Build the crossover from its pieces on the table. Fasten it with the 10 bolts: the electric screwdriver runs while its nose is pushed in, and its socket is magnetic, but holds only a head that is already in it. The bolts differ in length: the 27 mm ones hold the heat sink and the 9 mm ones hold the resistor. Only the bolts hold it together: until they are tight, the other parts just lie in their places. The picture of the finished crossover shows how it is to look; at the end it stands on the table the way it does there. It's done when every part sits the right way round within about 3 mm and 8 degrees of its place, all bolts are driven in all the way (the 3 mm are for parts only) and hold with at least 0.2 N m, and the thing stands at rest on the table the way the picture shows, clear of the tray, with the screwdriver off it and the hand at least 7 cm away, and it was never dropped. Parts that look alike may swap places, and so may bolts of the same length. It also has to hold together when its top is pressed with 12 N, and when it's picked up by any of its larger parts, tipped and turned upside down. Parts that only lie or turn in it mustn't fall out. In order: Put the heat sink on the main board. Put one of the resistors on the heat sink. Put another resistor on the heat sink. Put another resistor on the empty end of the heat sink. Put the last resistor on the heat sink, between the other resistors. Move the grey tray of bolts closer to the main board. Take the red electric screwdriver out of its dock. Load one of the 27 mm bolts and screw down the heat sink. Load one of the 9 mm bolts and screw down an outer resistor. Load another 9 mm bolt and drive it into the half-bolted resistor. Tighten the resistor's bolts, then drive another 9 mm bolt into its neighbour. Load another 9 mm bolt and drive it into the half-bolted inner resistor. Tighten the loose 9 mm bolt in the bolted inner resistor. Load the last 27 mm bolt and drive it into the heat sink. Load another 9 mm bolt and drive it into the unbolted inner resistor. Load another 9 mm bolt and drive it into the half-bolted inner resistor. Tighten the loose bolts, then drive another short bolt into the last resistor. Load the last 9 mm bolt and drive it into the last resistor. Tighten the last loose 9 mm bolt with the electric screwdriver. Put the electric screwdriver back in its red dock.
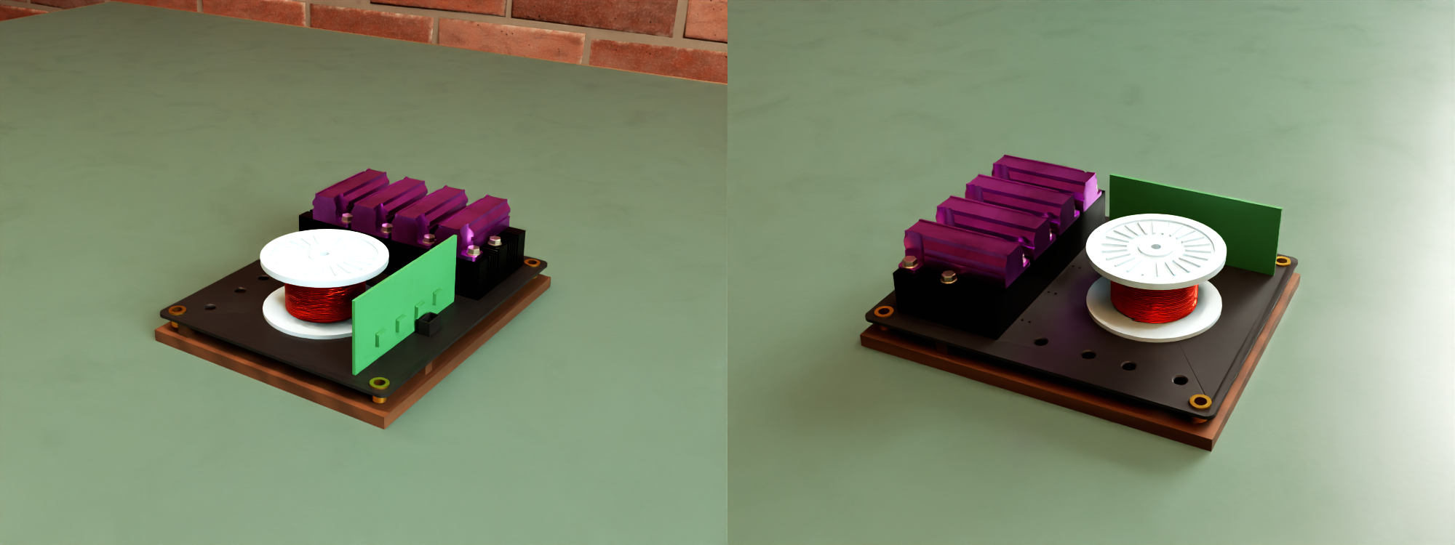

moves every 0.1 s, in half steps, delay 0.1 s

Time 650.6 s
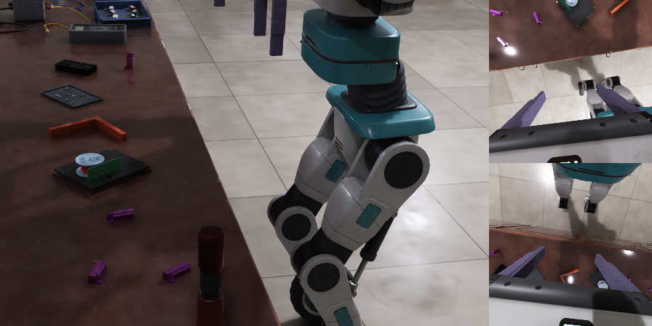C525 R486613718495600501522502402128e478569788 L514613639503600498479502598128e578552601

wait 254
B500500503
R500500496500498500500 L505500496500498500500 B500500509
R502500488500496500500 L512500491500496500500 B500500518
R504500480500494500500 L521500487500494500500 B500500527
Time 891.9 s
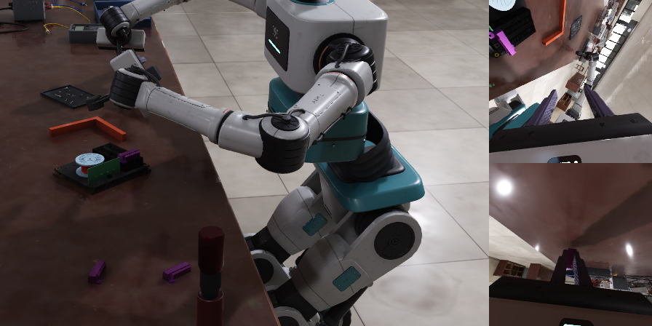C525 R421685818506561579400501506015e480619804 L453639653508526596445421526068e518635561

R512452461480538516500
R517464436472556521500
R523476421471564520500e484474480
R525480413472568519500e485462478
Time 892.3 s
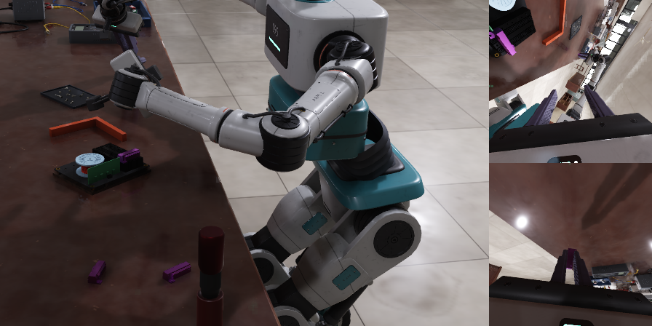C525 R423676807520576562408492539015e479615803 L453640653508526596445421526068e518634561

R525478409473572515500e487462477
R525480404476574510500
R525484400479574505500e488480480
R525486397481574501500
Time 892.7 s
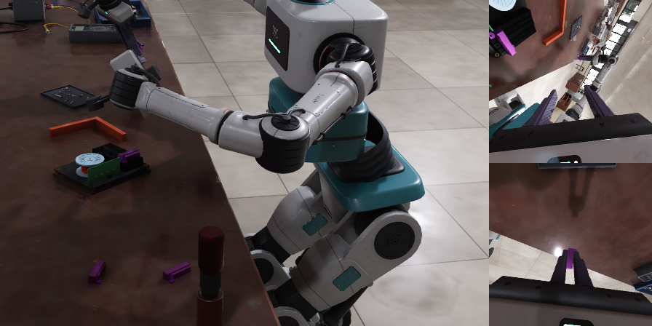C525 R429671783539588526449497586015e476607797 L453639653508526596445421526068e518635561

R523484392482574495500
R522484389483574489500e489498487
R522482389486574483500
R527480389488574480500
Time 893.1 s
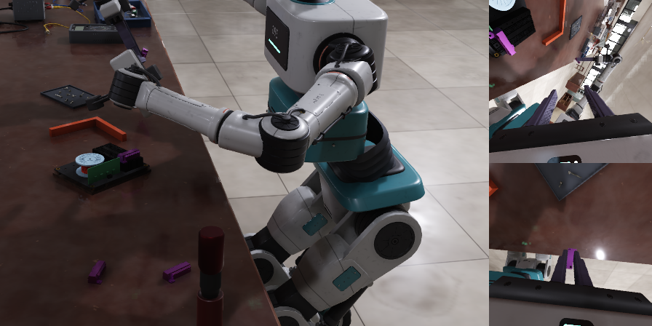C525 R433667760550586490504509600015e473606795 L453639653508526596445421526068e518635561

R528482387488572475500
R525482384489570471500
R525480384490566465500e502508505
R525476384489562462500
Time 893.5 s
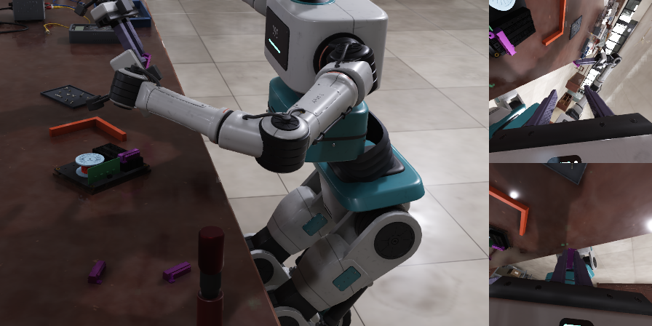C525 R439664738552575460550510586015e474607795 L453639653508526596445421526068e518635561

R522478385490556460500
R520480385491552458500
R521480384491548458500
R522478385491544458500
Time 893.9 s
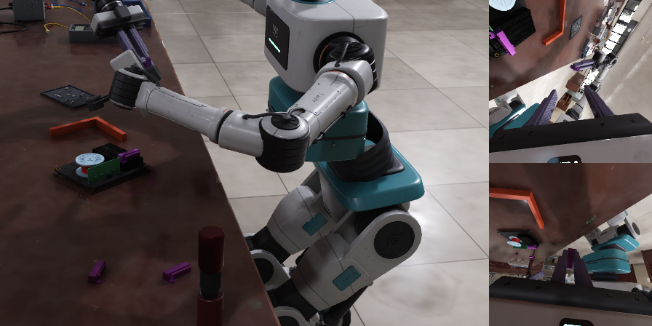C525 R445658709550553432584491554015e473610796 L453639653508526596445421526068e518634561

R522478385491538458500
R522478386491534458500
R521480391492528461500
R523478396492524466500
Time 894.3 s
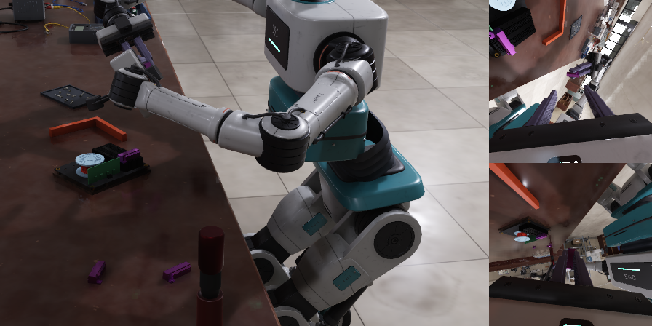C525 R451653684544534417588466533015e470613792 L453639653508526596445421526068e518634561

R521482409494518474500e480502473
R515484426494512481500
R510490448497508489500
R507496467498504495500
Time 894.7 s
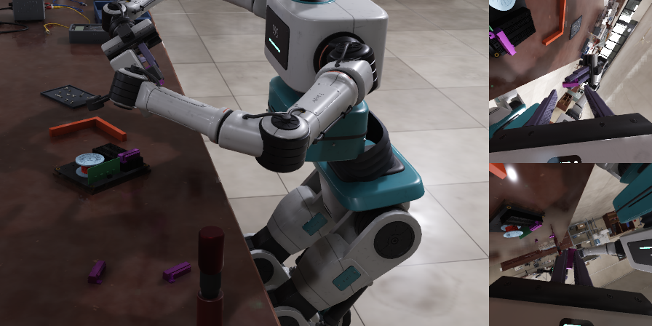C525 R455649667540524412585454526015e466613787 L453639653508526596445421526068e518634561

R504498484499502497500
hold
hold
hold
hold
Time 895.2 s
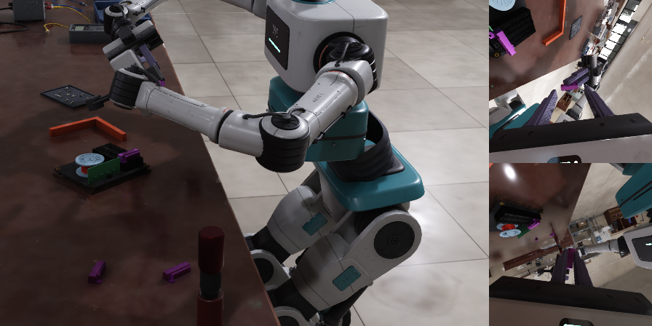C525 R456648665540523411584453525015e465614786 L453639653508526596445421526068e518634561

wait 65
L501502503
L502504508
L504506518
L505508528
L505510532
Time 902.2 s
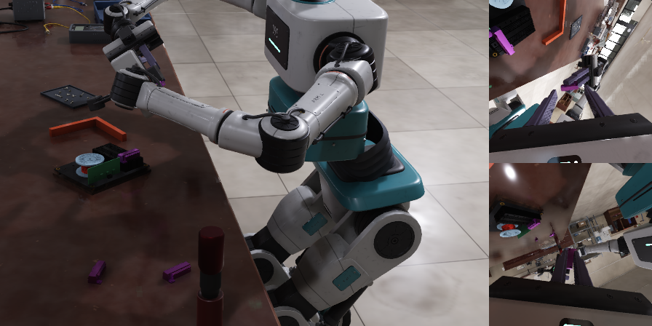C525 R456648665540523411584453526015e465614786 L454640656508526596445421526068e517635561

L505510532
L503508527
L502504517
L501502507
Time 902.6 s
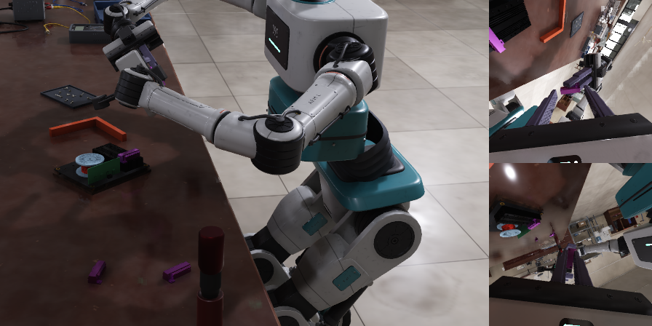C525 R456648665540523411584453526015e465614786 L455642662508526596445421526068e516636562

hold
hold
L500500500500500500470
hold
hold
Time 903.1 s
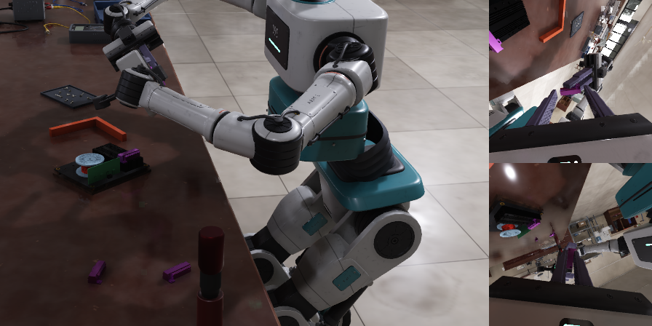C525 R456648665540523411584453526015e465614786 L455643663508526596445421526068e515636562

hold
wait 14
R500500500500500500517
hold
hold
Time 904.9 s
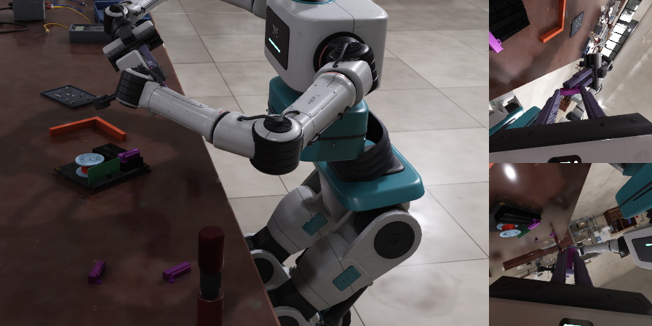C525 R456648665540523411584453526015e465614786 L455642663508526596445421526050e515636562

hold
hold
hold
hold
R497498505
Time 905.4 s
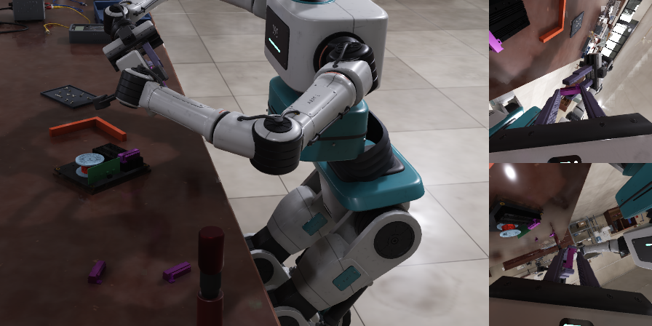C525 R456648665540523411584453526032e465614786 L455643663508526596445421526050e515636562

R493496512
R486492525
R483490532
R481488535
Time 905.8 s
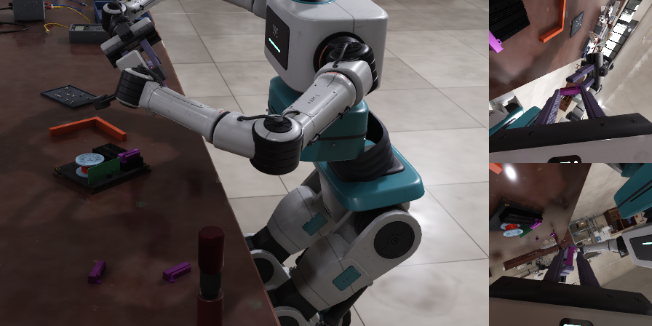C525 R454647669540523411584453525032e466613787 L455643663508526596445421526050e515636562

R483490534
R488492525
R491496516
hold
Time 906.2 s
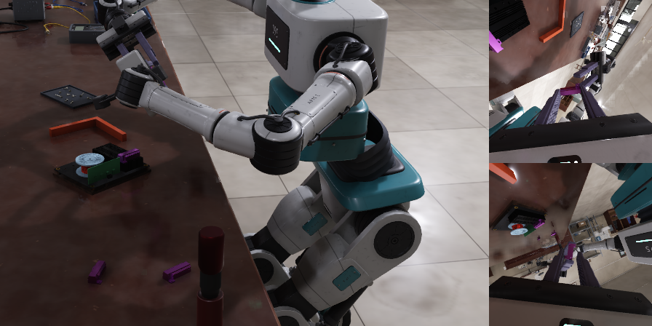C525 R450645676540523411584453525032e469613791 L455643663508526596445421526050e515636562

hold
hold
hold
R500498500
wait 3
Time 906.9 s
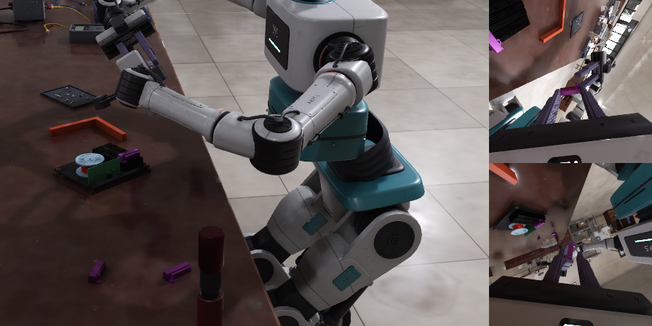C525 R450645676540523411584453525032e469613791 L455643663508526596445421526050e515636562

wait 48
R501502503 L500500500499500497500
R497502510500498504500 L495506497497498494500
R494504519498496512500 L487514495490496490500
R491510534496492528500 L480522491482490479500
R489514549496488541500 L475528488474484468500
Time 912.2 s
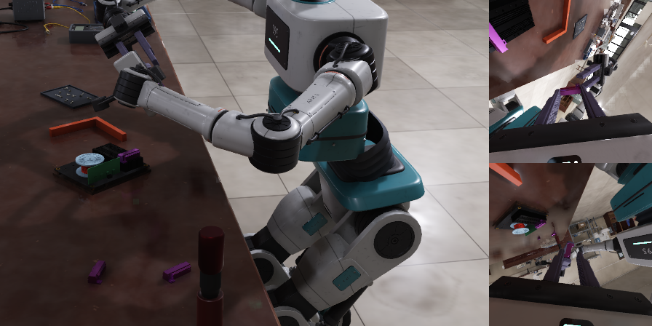C525 R449646679540525412587459528032e470613793 L453644662508530595439426528050e514634563

R488514555495482554500 L471530486466476458500
R485516556494476565500 L467530486460468453500
R485516551495472568500e514490512 L468530484458462452500e478430515
R488516546496468566500 L471530482457458454500
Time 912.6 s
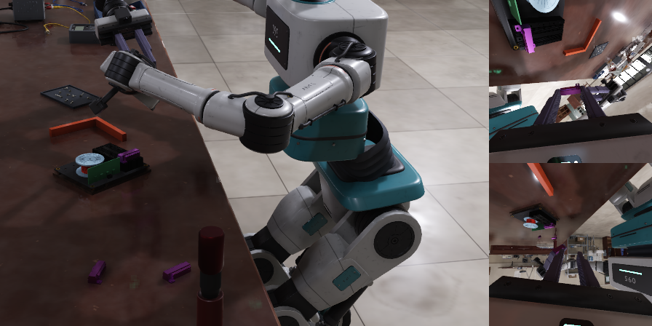C525 R445649690539537416591495540032e473613796 L447650660504549587416454530050e510626565

R490514543496464566500 L472526480458452456500
R489512540497462564500 L474524481459448459500
R488514539498460563500 L474526481460446464500
R489514537497458560500 L474526481462444470500
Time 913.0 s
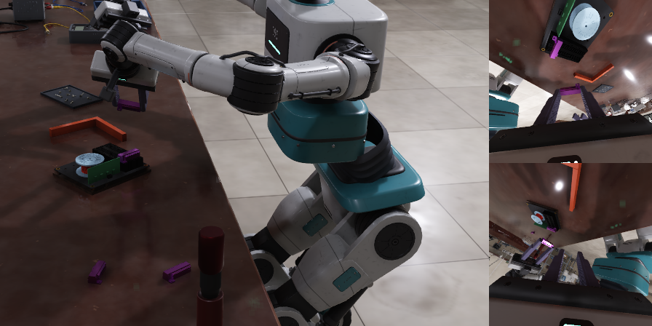C525 R441651699538554425569538562032e475612798 L441655657498574567400493505050e505611570

R490514535498454558500e504490502 L476524482463440473500
R490514535500452557500 L478524481463438475500
R491512536502448554500 L480528482464436482500
R490512538503446552500 L482534483466438488500
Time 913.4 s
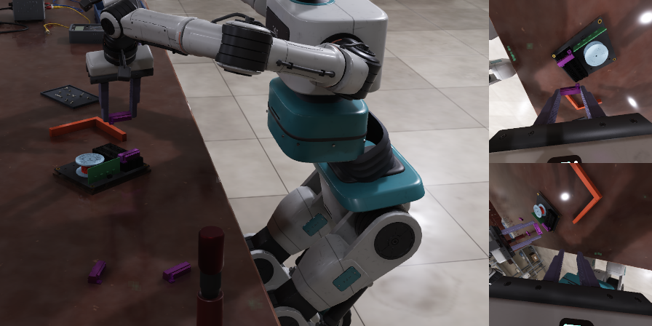C525 R438654707534569436520561577032e476610799 L435661654492591541409509460050e500598581

R488512539503446549500 L487540486474450493500
R486510538503444548500 L492544489481464497500e484482537
R487510536505440544500 L497540496492480498500
R488510539506438542500 L500526500498494499500
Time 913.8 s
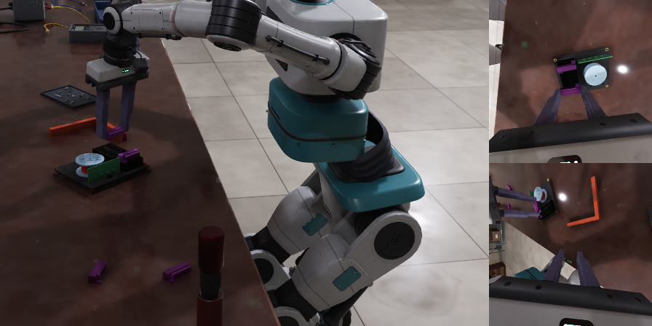C525 R436655715529583452464556575032e477610799 L432669651487598517431503428050e495591592

R489510540508438539500 L500514500
R488510542509436537500
R488510542511434534500e503492499
R488508543512434532500
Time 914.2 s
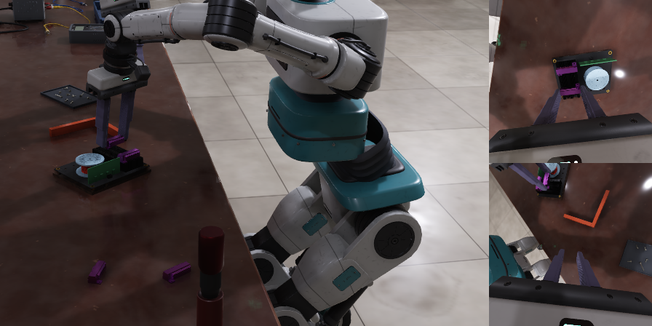C525 R434657723521593469419534548032e477609799 L432673651487598516433503426050e494592592

R487508545514432528500 L500500500
R485510549516432525500
R484512553518432521500
R485510556517432519500
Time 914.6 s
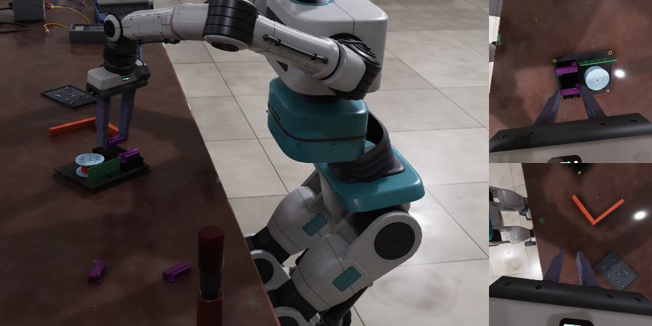C525 R432660735509599490400509496032e478609800 L432673651487598516433503426050e494592592

R485510556515440515500e512498511
R485508551515452510500
R489506540511468506500
R494506527505484503500
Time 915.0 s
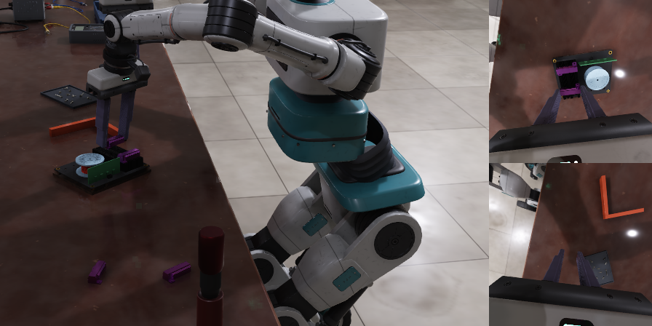C525 R430662746501600503409502459032e480609802 L432673651487598516433503426050e494592592

R498504512504494502500
hold
hold
hold
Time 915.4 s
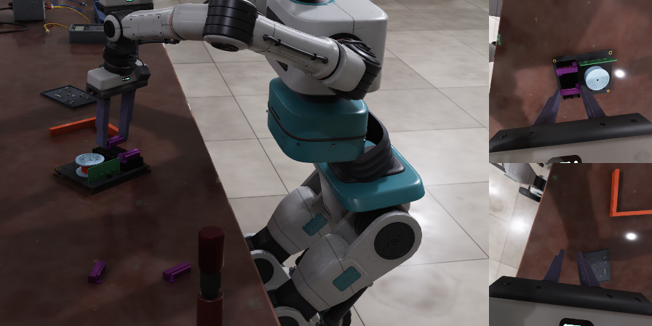C525 R429663749499600506412502452032e480610803 L432673651487598516433503426050e494592592

hold
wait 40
L502504501
L502508501
L502514501
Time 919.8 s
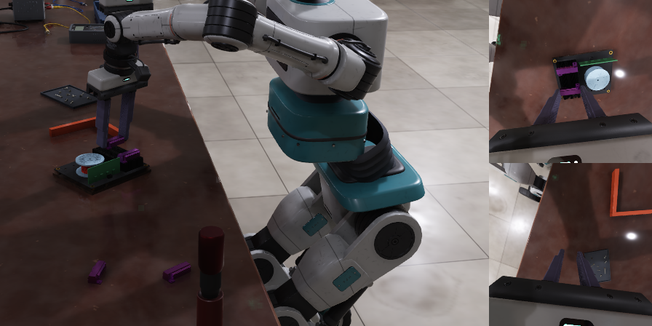C525 R429663749499600506412502452032e480609803 L432674651487598516433503426050e494593592

L502516501
L500512500
L500506500
L497504501
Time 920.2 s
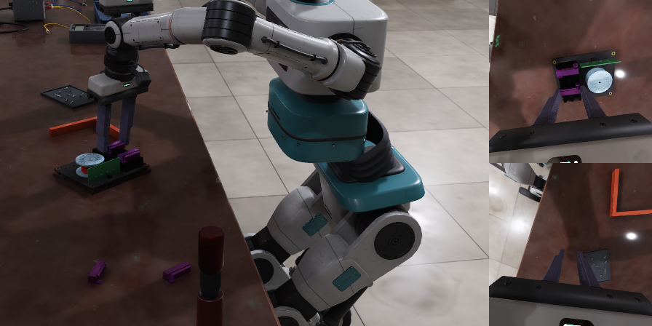C525 R429663749499600506412502452032e480609803 L432677651487598516433503426050e493594592

hold
L501500498
L504500497
L502500501
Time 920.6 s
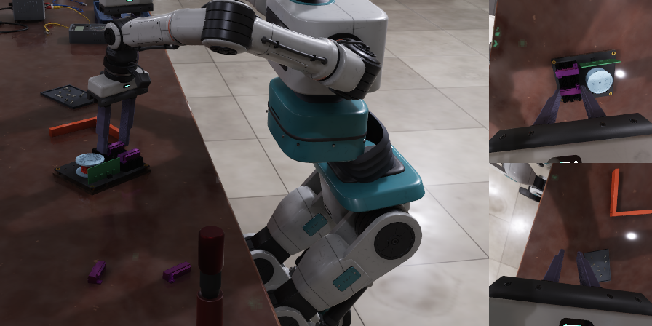C525 R429663749499600506412502452032e480609803 L432677651487598516433503426050e493594592

L499502502
hold
L499502497
L501502498
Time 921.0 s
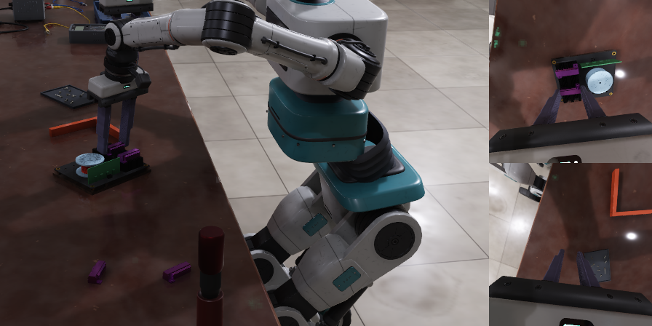C525 R429663749499600506412502452032e480609803 L432677651487598516433503426050e493594592

L502500501
L501502503
L500502500
hold
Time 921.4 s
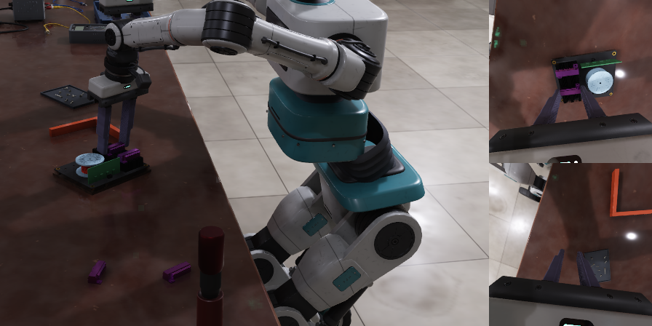C525 R429663749499600506412502452032e480609803 L432677651487598516433503426050e493594592

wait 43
L500502500500500500514
L500502500500500500508
hold
hold
hold
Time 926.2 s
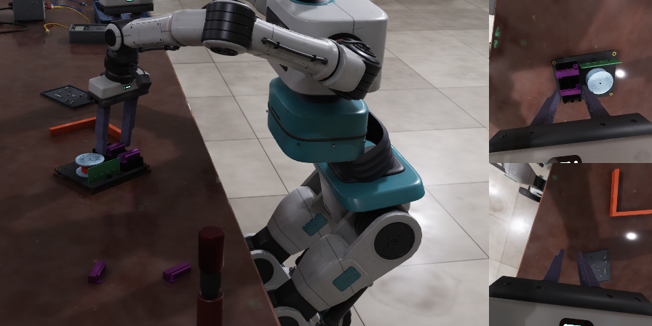C525 R429663749499600506412502452032e480610803 L432678651487598516433503426057e493594592

hold
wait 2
L498496499
L498490499
L501482498
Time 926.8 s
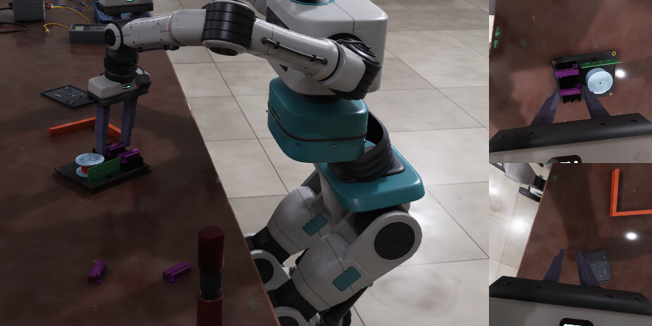C525 R429663749499600506412502452032e480609803 L432677651487598516433503426058e493594592

L503470499
L503460499e510476503
L502458496
L503466499
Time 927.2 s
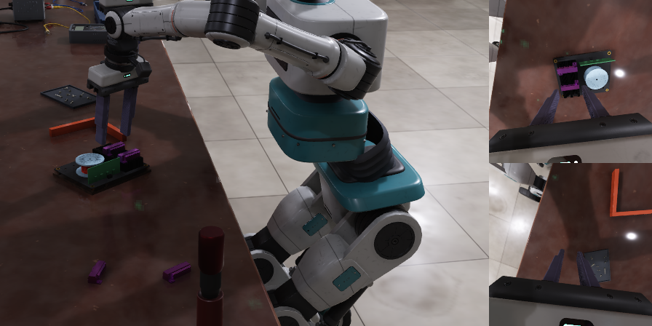C525 R429663749499600506412502452032e480609803 L432670651487598516433503426058e495591592

L501476498
L501486498
hold
L500498500
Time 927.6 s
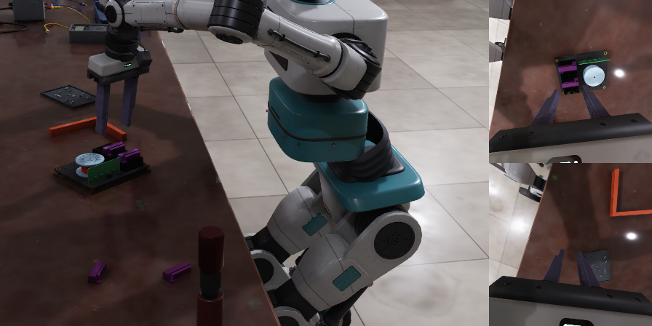C525 R429663749499600506412502452032e480609803 L433665650487598516433503426058e496589592

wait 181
L500500500500500500514
L501500494
L501500485
L501502464498498499500
L502502442498496499500
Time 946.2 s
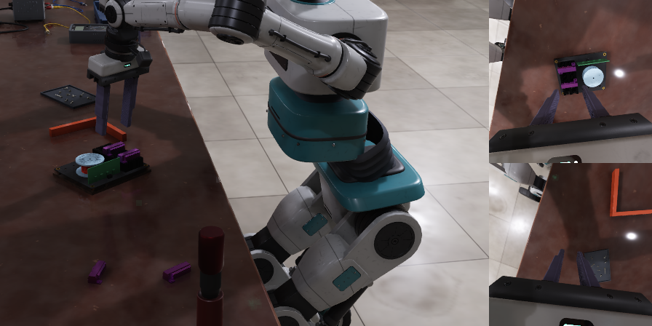C525 R429663749499600506412502452032e480609803 L433665649487598516433503426059e497589591

L505500421499494497500
L506498405499492497500
L507496396499490497500
L509496393498488495500e538506457
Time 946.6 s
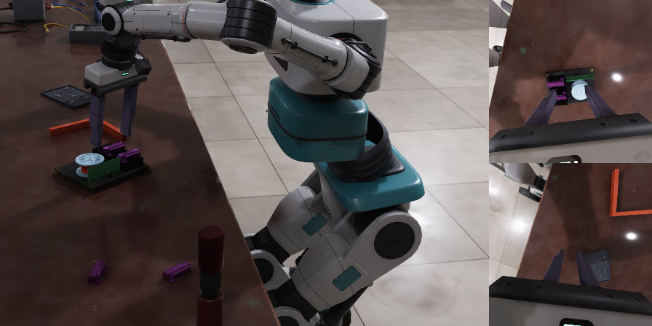C525 R429663749499600506412502452032e480609803 L434665632487598515437503423072e503590581

L507496392498488495500
R499500502 L504494393497488496500
L505494391496486495500
L508496395497484494500
